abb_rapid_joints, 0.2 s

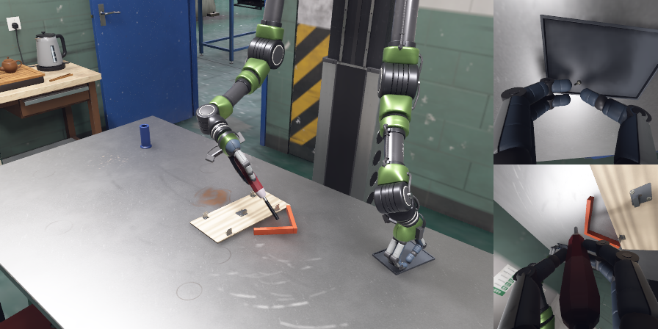R joints -6 6 64 86 -65 98, 494 16 169, -7 69 -72, -53 -64 -56, 19, tips 0 -18 144, 12 18 146, -12 17 146. L joints 31 14 43 -33 -83 -36, 360 465 13, 3 9 -100, -94 34 1, 11, tips 0 15 129, 12 -14 131, -12 -14 131. Torso joints 827. Base. Camera 1408 800 836, -67 -59 -46, -67 75 2
T_ROB_R: MoveAbsJ [-5.5,6.4,64.4,86.3,-65.1,98.1], vmax, fine, tool0;
T_ROB_R: g_MoveTo 18.8;
T_ROB_R: Set_thumb [0.0,-18.0,144.3];
T_ROB_R: Set_index [11.5,18.4,145.8];
T_ROB_R: Set_middle [-11.5,17.5,145.5];
T_ROB_L: MoveAbsJ [30.7,13.8,43.3,-33.2,-83.4,-36.5], vmax, fine, tool0;
T_ROB_L: g_MoveTo 11.4;
T_ROB_L: Set_thumb [0.0,14.8,129.4];
T_ROB_L: Set_index [11.5,-13.7,131.1];
T_ROB_L: Set_middle [-11.5,-13.7,131.0];
Set_torso [826.7];
Set_base [0.0,0.0,0.0];

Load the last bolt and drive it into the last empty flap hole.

T_ROB_R: MoveAbsJ [-10.6,4.3,60.4,97.3,-60.1,102.5], vmax, fine, tool0;
T_ROB_R: g_MoveTo 3.9;
T_ROB_R: Set_thumb [0.0,0.3,137.0];
T_ROB_R: Set_index [11.5,0.7,139.1];
T_ROB_R: Set_middle [-11.5,2.3,140.0];
T_ROB_L: MoveAbsJ [30.7,13.9,43.0,-33.2,-83.2,-36.4], vmax, fine, tool0;
T_ROB_L: g_MoveTo 11.3;
T_ROB_L: Set_thumb [0.0,14.7,129.4];
T_ROB_L: Set_index [11.5,-13.8,131.0];
T_ROB_L: Set_middle [-11.5,-13.8,130.9];
Set_base [-0.1,-0.2,0.0];
